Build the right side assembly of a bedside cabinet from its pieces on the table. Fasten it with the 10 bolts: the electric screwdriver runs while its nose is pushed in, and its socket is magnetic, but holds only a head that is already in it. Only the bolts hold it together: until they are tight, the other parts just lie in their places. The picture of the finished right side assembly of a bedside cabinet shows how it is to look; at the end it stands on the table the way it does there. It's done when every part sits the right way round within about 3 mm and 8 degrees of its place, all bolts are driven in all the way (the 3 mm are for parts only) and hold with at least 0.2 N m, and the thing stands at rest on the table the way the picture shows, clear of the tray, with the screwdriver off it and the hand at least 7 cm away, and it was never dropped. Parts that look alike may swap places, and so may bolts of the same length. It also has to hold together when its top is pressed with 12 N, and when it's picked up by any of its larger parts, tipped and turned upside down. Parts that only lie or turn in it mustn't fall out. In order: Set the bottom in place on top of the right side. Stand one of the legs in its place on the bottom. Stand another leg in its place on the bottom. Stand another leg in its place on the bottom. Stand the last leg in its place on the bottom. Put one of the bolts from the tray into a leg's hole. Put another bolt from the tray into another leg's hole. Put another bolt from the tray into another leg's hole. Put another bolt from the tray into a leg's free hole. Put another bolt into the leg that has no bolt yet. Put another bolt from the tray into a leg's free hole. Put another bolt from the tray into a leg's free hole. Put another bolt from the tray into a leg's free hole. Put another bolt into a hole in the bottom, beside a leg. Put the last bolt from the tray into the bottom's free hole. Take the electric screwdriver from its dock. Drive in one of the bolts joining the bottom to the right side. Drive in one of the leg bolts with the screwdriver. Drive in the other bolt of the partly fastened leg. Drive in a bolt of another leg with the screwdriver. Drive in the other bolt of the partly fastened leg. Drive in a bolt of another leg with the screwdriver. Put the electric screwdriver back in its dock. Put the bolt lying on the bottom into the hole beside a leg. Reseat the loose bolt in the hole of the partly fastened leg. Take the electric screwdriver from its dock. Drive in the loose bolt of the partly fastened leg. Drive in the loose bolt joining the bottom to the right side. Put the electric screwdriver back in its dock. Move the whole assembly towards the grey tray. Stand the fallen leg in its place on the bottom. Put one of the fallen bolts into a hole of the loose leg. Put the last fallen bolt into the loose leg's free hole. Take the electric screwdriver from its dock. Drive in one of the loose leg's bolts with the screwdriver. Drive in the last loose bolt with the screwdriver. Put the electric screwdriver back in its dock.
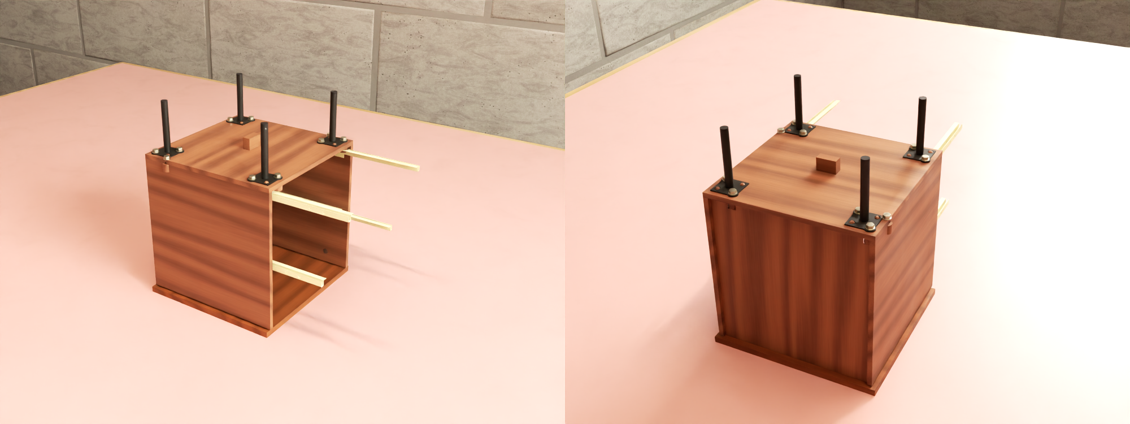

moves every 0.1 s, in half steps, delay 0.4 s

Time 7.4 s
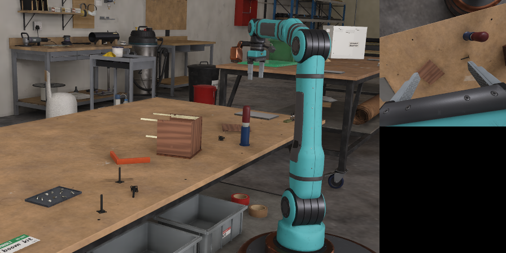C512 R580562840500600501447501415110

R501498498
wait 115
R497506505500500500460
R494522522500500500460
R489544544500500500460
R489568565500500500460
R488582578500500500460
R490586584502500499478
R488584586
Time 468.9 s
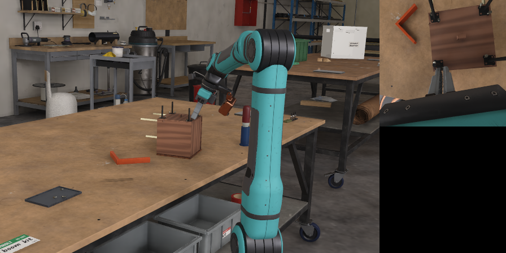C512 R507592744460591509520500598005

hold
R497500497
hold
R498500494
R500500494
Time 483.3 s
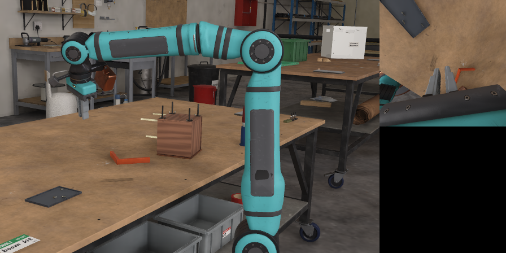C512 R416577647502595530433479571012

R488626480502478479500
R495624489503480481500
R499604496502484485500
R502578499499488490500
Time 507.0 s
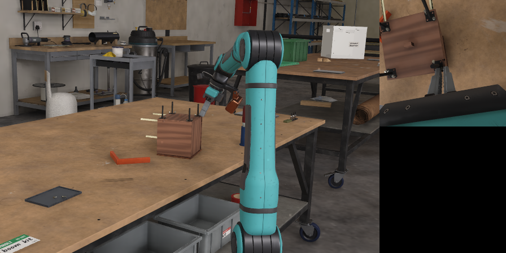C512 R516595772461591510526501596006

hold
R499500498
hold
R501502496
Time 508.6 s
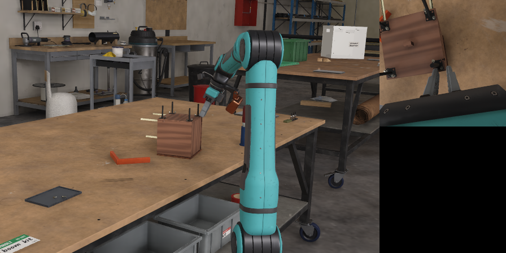C512 R517595771461591510526501596015

R511460495
R509462495
R505474496
hold
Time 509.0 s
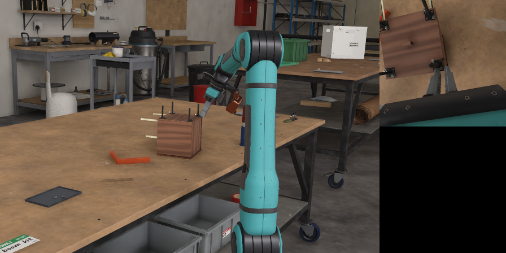C512 R517595771461592510526501596010

hold
hold
hold
hold
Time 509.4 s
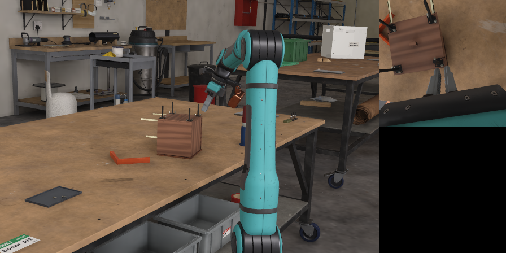C512 R518589771461592510526501596010

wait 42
R501484498502498499505
R501460496503494497500
R491432484509490494500
R475414463512484491497
R456420437513480488500
R441446414513480488500
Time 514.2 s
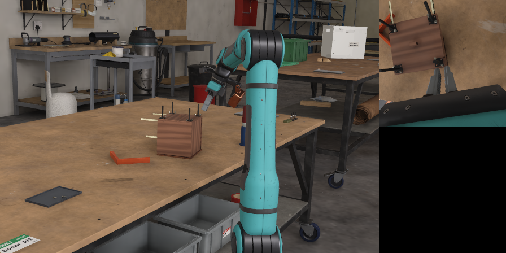C512 R519588771461592510526501597010

R433474400511480489500
R426492389511482489500
R424498388511482489500
R426502389511482489500
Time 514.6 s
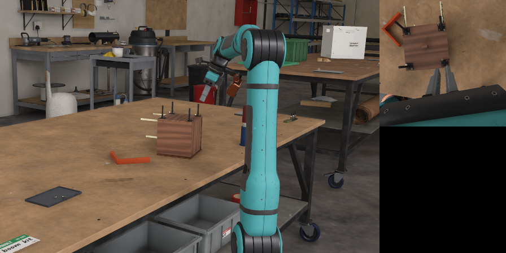C512 R515576766465593512518494598012

R427502393509480489500
R427500393509480489500
R424498394509480489500
R422498395509482489500
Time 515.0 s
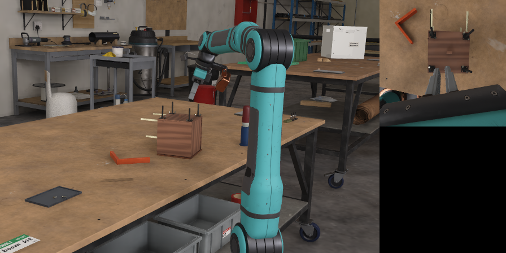C512 R502573749470594515506486599012

R422500397508482490500
R424500396508482490500
R424500396508482490500
R424498394508480490500
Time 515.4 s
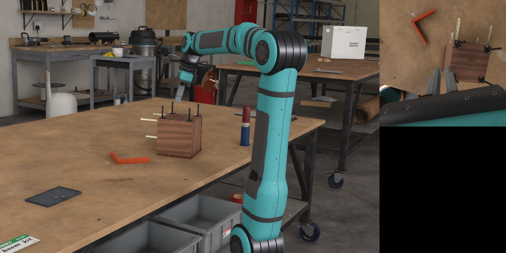C512 R489574731475595518493480598012

R423498390507480488500
R424498390507480488500
R423496390507482488500
R421494393505482488500
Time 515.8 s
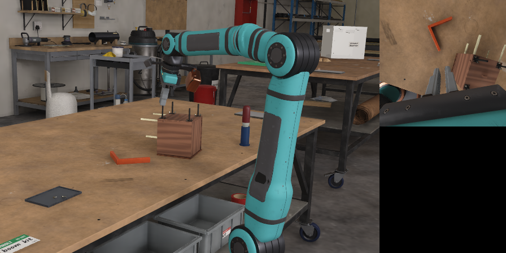C512 R476574713480596521482476595012

R418490396505482488500
R418488398505480488500
R420490397505480488500
R424494394505480486500
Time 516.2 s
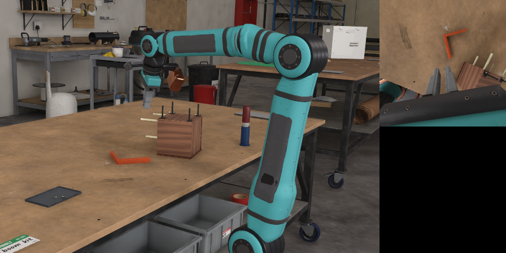C512 R462574695485596523469473591012

R425498392503482487500
R427502393503482487500
R425504392503482487500
R424502390505482486500
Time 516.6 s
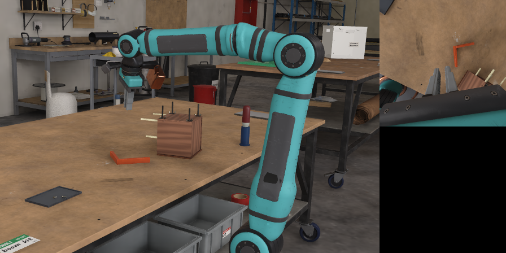C512 R448573677490596526457472586012

R420502387505480486500
R418500388503480487500
R418506390502480485500
R420516397502480483500
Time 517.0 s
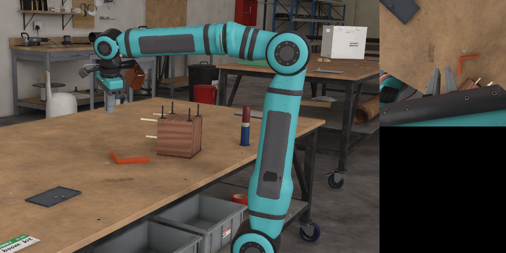C512 R435573659495596528446474580012

R426534404504478482500
R434554410503476481500
R443574420503476481500
R451592433502476479500
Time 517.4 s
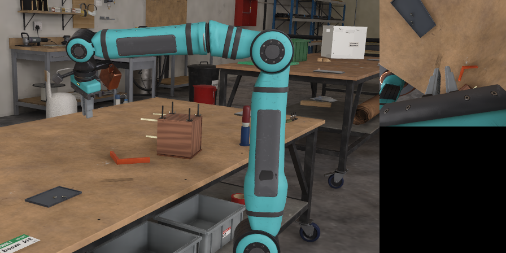C512 R420573639500595531435477572012

R463604448501476479500
R475612461501478481500
R489618474501480481500
R496620485502482483500
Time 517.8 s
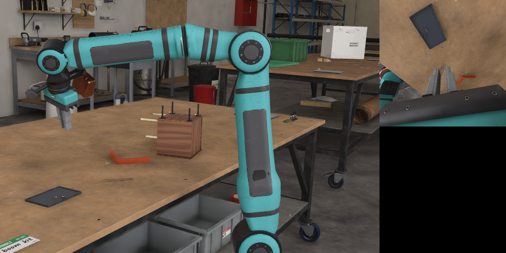C512 R408582623507594534423483562012

R500612494500484485500
R504590499499486490500
R504558501
R504528501499496498500
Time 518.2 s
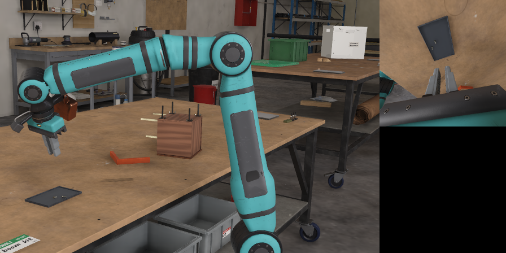C512 R402601616513592536414493551012

hold
hold
hold
hold
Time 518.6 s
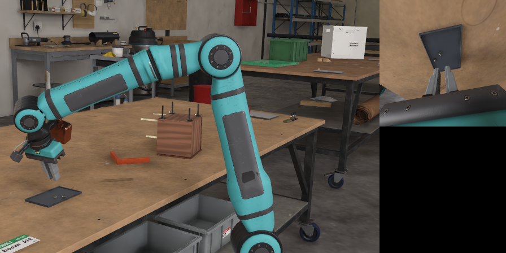C512 R402618615517591538410499543012

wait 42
R502498501504500499500
R502504499511500495500
R500512500522500490500
R499520498537500482500
R500524500548500479500
R502526501553500475500
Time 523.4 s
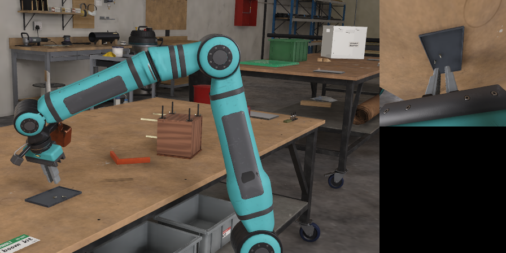C512 R402619615517591538410499543012

R503526503552500478500
R505522503542500480500
R504516501529500486500
R504514499516500491500
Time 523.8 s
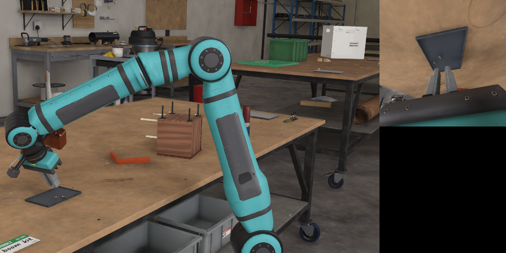C512 R402623615525581553410500543012

R504514499
R504514499
R504512501
R502508501
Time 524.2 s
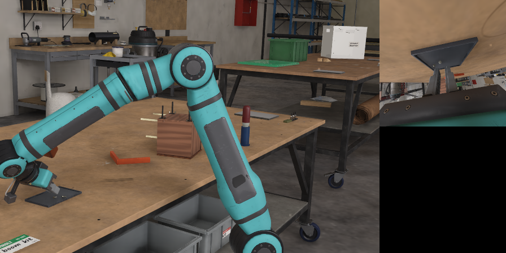C512 R402627615534560572409500542012

R502506501
R500502500
hold
hold
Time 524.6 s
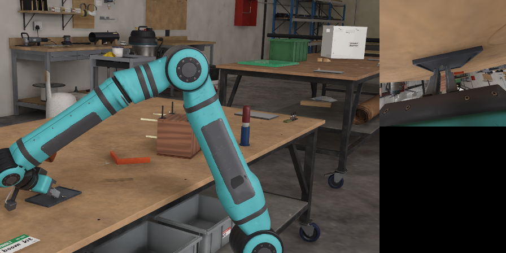C512 R402630615535557574410500543012

hold
hold
R502500501500500500488
hold
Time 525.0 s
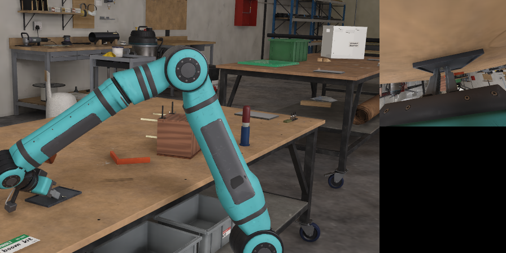C512 R402631615535557574410500543013

hold
hold
hold
hold
hold
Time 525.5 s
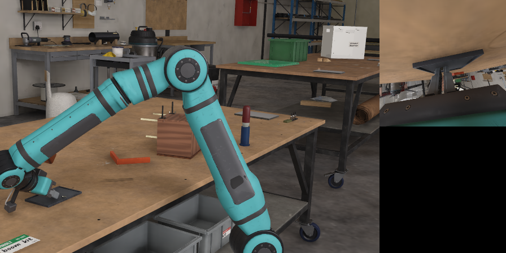C512 R402631615535557574410500543007

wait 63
R502488501495500504500
R502464501486500508500
R505430505478500510500
R513400511472500512500
R518382520472498512500
R523376531475498509500
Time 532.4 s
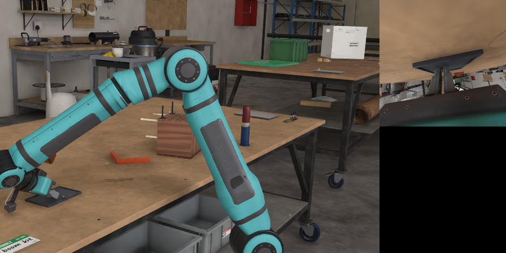C512 R402630615535558574410500543006

R525374537479498506500
R523374539481498505500
R524374541481498505500
R531378545481498505500
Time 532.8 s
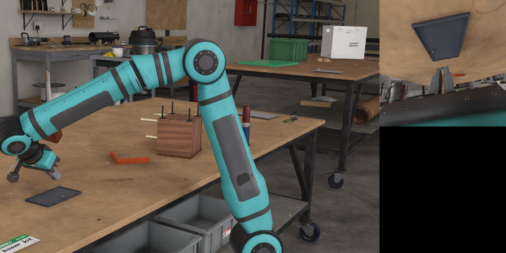C512 R404614617530571564409501542006

R540388555479498506500
R551400567479498506500
R559414581479498506500
R566428592479496506500
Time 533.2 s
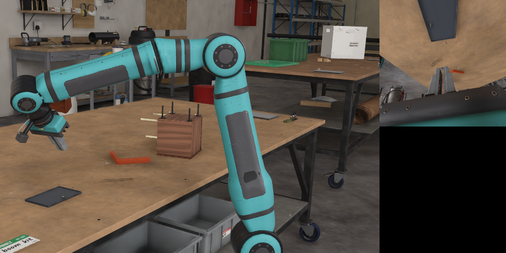C512 R408592623527579555409503541006

R568446600479496508500
R571464607479496508500
R571480609481498507500
R573492609481498505500
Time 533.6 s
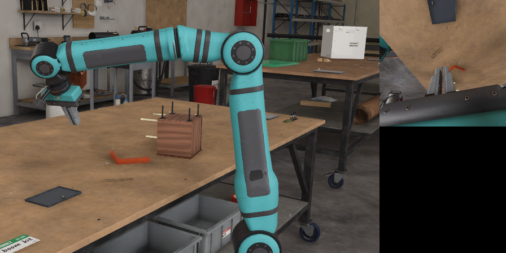C512 R416576635523587544408505539006

R573498607483498505500
R573500607483496505500
R573498609483496507500
R577500608483498507500
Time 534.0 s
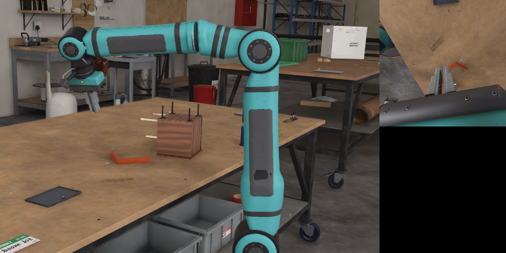C512 R428570653519593533407506536006

R579502609483498507500
R579502609483498507500
R576500612483496507500
R572502613483498505500
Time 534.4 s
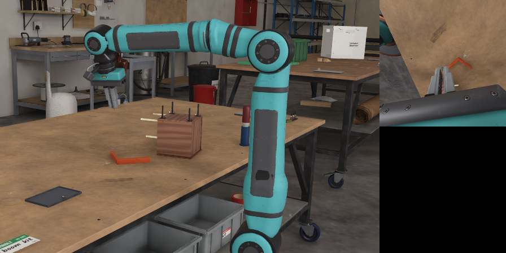C512 R441570672515596522406507534006

R571502615483498505500
R569504616483498505500
R571502615483496507500
R572500613483496507500
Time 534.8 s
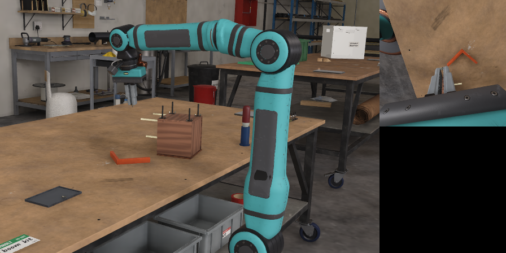C512 R454571691510599512405506531006

R574498613483496507500
R574500613483498505500
R576500612483498505500
R576500610483498505500
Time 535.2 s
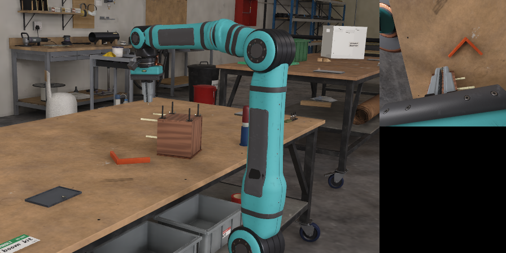C512 R466572711506600501404506529006

R575498608483496507500
R573498609483496507500
R571496607481496507500
R571496609481498507500
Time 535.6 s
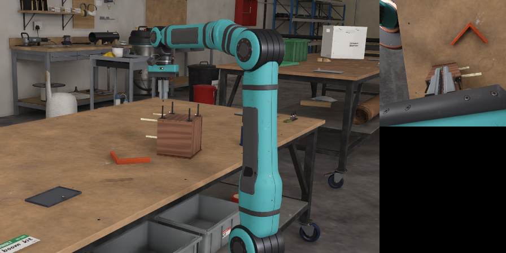C512 R479572730502599490404505527006

R571498607481498507500
R572508605483498507500
R571524601483496507500
R570542597483496507500
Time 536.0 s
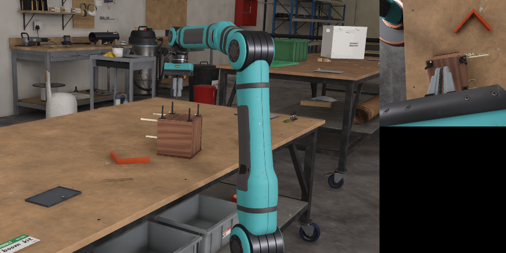C512 R492572749498598479403503524006

R561560581483496507500
R543574552487498506500
R523576523
R508566498498500501500
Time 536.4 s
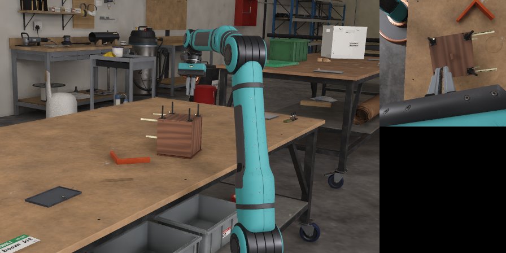C512 R505574768494595469403501523006

R499548490
R499526490
hold
hold
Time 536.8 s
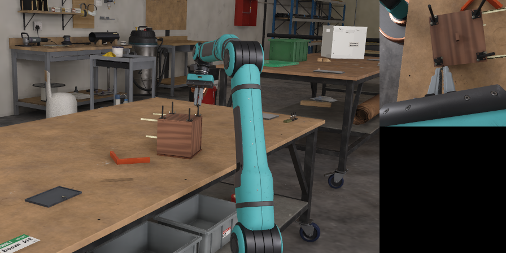C512 R512587777491592462402500521006

hold
hold
hold
hold
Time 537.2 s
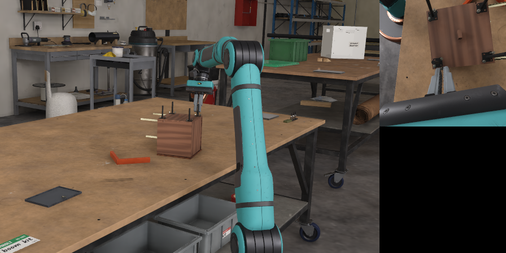C512 R512592776492592462402500521006

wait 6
R499498498
R499502496
R498506494498500501500
R499508496
R499506498
R499504498
R501504496
R501504496
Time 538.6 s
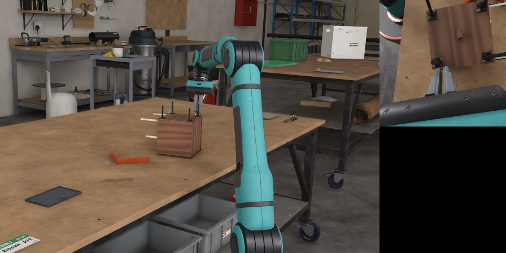C512 R511592776492592462402500521006

R501506498
R501504498
R503504497
R503504497
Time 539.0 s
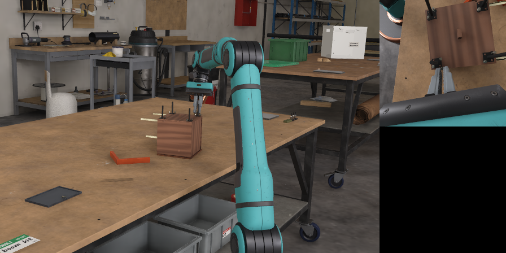C512 R511593776491592461402500521006

R501504498
R501498498
hold
hold
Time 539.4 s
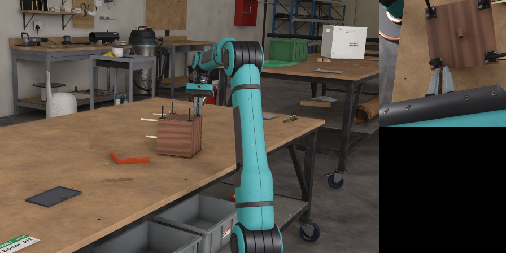C512 R511595776491592461402500521006

hold
hold
hold
hold
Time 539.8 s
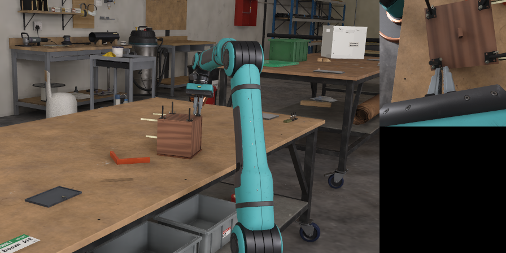C512 R511595776491591461402500521006

hold
hold
R499498496
R501498496
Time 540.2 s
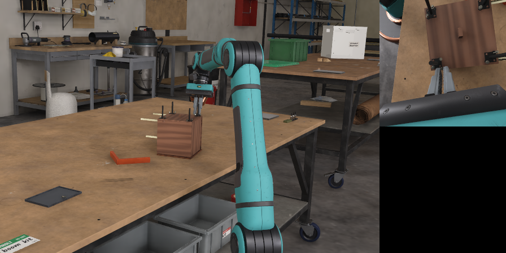C512 R511595776491592461402500521006

hold
R503498497
hold
hold
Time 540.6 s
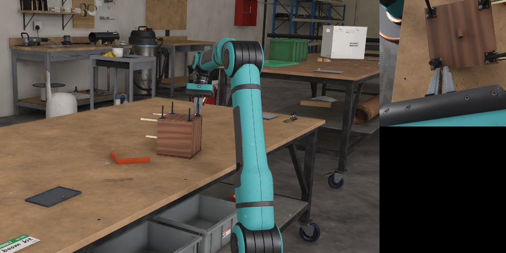C512 R511595776491592461402500521006

R501500498
R499500498
R499500496
R501502496
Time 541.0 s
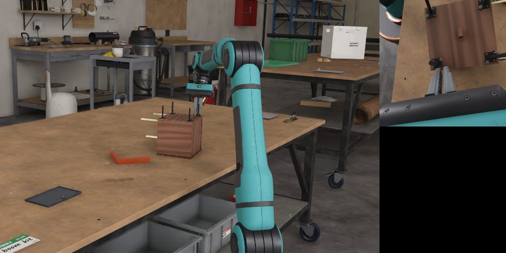C512 R511595776491592461402500521006

R501500498
hold
R501498498
hold
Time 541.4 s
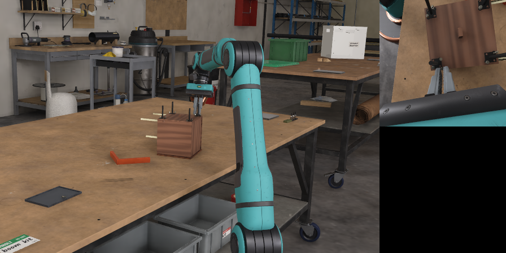C512 R511595776491592461402500521006

hold
hold
R501496498500500500514
R501496498500500500503
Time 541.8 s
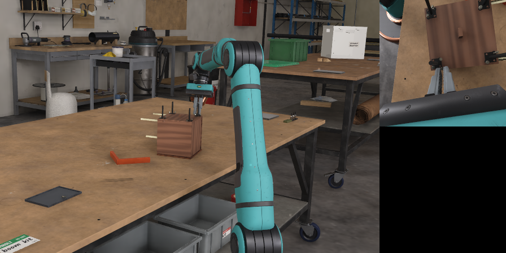C512 R511595776491591461402500521006

R502490499
R503478503
R504466507
R504462507
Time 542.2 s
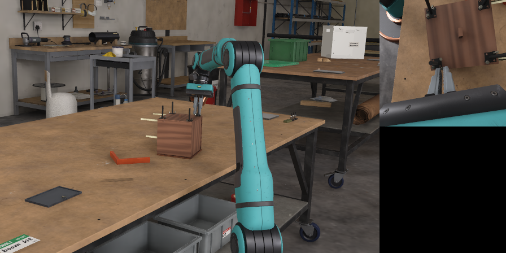C512 R511595776491592461402500521012

R502468506
hold
R500490500
hold
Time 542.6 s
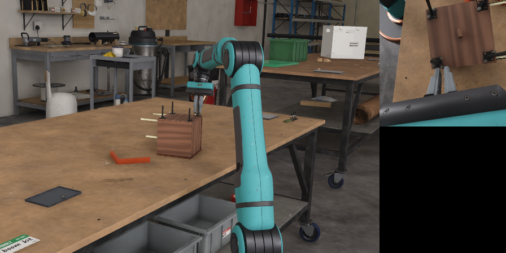C512 R512592776491591461402500521009

hold
hold
hold
hold
